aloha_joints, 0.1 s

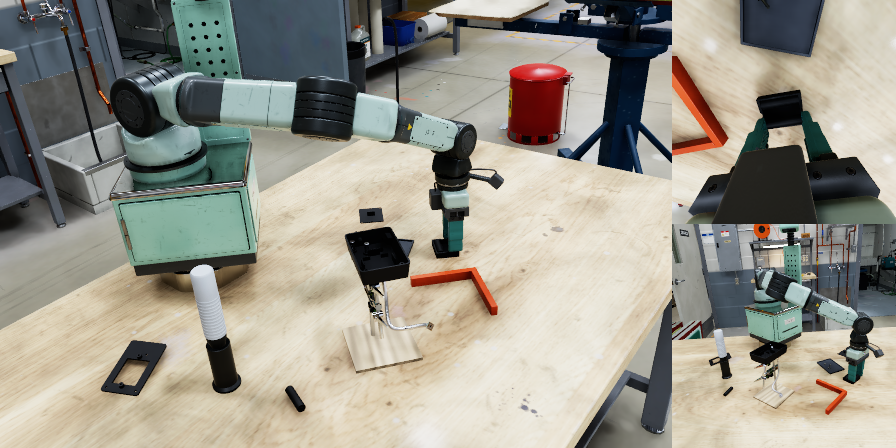R joints -54 86 62 79 -82 65 -137, 39 533 27, 5 0 -100, -100 3 -5, 48. Camera 1174 269 727, -87 2 -49, 7 99 -9
[-0.945, 1.495, 1.077, 1.385, -1.430, 1.139, -2.400, 0.52]

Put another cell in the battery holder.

[-0.931, 1.502, 1.084, 1.385, -1.422, 1.128, -2.417, 0.49]
